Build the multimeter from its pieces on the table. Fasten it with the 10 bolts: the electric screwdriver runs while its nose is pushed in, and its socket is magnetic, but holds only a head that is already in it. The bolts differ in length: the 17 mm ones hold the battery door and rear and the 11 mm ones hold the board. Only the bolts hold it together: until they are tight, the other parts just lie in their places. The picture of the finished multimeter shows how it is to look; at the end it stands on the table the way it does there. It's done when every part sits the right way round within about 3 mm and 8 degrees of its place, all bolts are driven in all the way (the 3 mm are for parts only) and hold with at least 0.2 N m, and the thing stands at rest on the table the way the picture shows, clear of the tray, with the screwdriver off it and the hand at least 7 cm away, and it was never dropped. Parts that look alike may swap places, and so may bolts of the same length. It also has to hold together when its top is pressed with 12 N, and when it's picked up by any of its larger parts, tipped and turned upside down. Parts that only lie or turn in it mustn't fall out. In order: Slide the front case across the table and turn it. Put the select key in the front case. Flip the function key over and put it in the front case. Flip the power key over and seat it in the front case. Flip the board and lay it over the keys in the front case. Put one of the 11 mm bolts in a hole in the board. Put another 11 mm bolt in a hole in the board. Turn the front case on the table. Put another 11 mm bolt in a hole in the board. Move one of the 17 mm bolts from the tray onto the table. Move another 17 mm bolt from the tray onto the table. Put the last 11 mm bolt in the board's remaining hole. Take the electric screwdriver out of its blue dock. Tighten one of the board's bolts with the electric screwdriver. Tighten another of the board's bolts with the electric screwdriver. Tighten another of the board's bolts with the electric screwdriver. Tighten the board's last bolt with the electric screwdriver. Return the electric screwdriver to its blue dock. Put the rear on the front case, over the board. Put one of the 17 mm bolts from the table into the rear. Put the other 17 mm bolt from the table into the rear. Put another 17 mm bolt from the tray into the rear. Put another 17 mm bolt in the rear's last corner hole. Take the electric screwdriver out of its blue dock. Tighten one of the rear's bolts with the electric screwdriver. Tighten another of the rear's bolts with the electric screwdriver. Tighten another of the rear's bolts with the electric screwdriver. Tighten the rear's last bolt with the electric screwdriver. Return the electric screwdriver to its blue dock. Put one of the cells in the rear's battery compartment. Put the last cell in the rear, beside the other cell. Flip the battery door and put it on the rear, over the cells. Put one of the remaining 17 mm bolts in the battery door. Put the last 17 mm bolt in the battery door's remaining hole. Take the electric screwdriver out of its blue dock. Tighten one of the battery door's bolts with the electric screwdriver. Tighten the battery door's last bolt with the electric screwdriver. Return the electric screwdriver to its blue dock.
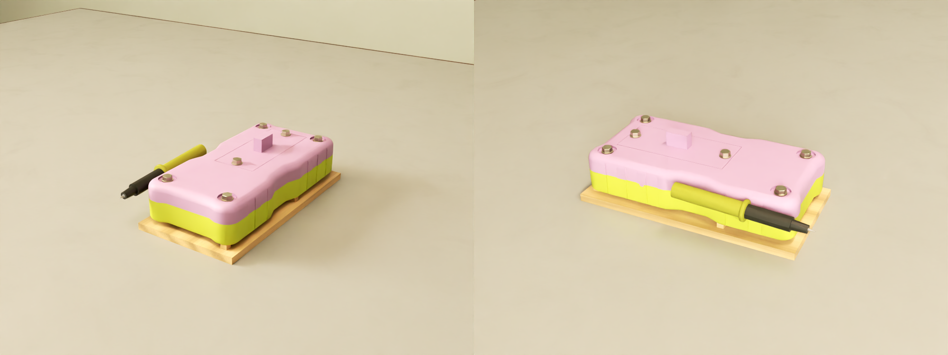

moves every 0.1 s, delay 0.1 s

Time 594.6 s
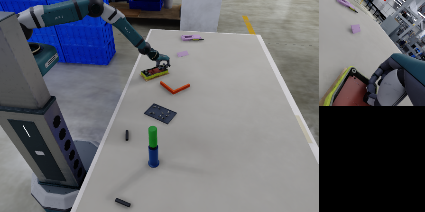C541 R510690562513599506590486541000t517537606i519552608m507544572e424577519

hold
hold
R501500500
hold
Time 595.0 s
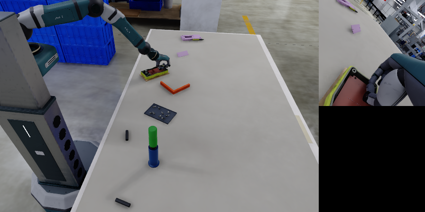C541 R509690562513599506590486541000t518537606i519551608m507544572e424577519

R501500501
R500500502
R498500501
hold
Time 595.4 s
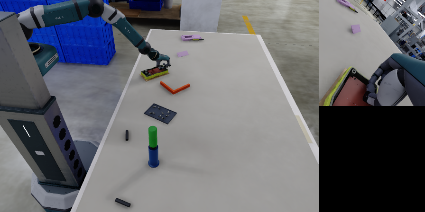C541 R510690562513599506590486541000t518537606i519551607m507544572e424578519

R498500499
R499500498
R500500498
R501500498
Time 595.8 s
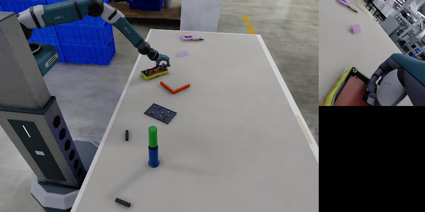C541 R509690562513599506590486541000t518537606i519551607m507544572e424577519

R502500499
R500500501
R499500501
hold
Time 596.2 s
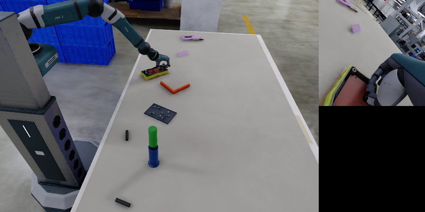C541 R509690562513599506590486541000t518537606i519551607m507544572e424577519

hold
hold
hold
R500496500
